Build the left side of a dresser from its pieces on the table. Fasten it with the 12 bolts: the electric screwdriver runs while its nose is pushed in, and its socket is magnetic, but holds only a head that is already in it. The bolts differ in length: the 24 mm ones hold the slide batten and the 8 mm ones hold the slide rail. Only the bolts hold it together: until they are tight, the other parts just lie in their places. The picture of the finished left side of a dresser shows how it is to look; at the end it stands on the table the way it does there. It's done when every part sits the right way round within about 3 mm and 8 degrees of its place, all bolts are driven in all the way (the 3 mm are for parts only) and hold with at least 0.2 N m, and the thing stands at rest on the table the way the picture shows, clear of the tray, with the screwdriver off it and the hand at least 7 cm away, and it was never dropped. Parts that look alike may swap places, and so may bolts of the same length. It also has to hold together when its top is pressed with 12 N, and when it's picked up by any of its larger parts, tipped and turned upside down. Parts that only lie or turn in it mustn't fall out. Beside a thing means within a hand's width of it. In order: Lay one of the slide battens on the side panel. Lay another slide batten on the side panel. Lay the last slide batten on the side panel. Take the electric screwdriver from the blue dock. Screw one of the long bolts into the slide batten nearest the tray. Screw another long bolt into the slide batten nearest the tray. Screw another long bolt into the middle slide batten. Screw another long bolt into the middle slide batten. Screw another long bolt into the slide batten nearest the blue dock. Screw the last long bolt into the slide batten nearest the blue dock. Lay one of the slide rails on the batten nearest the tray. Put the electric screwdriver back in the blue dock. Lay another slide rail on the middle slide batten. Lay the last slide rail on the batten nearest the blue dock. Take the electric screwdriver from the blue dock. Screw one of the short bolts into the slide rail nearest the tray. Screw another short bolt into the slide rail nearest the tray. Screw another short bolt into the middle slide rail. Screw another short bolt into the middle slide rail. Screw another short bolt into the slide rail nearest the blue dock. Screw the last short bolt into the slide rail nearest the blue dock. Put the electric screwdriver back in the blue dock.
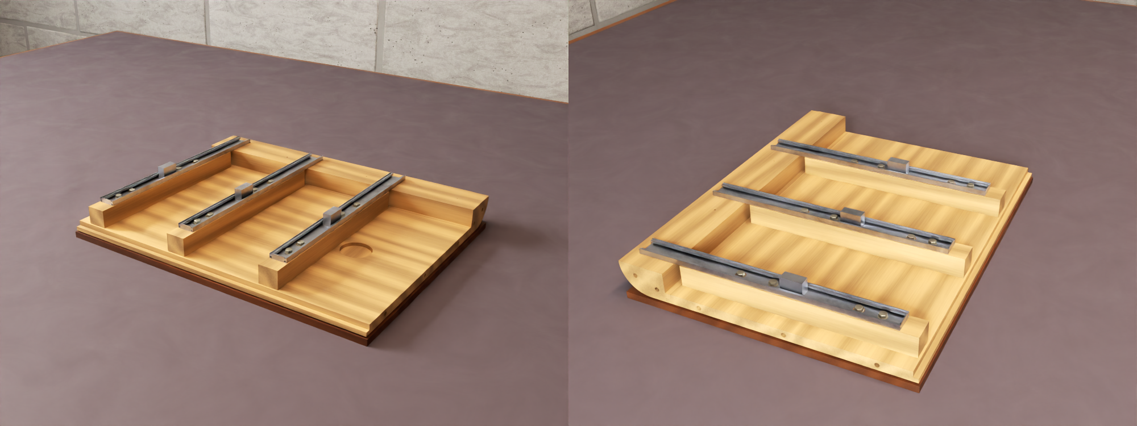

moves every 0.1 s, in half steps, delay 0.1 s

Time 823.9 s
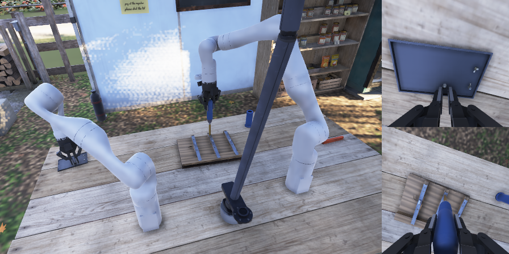C534 R517654522501600500586499552032e581551485 L336704479512597481586500552010e365590435

hold
hold
hold
hold
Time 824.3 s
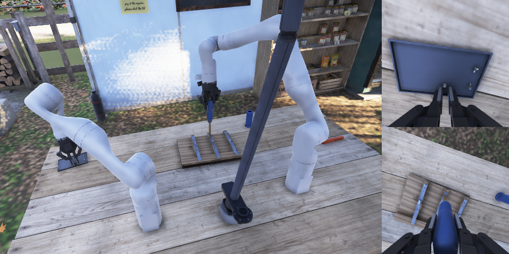C534 R517654522501600500586499552032e581551485 L336704479512597481586500552010e365590435

hold
hold
hold
hold
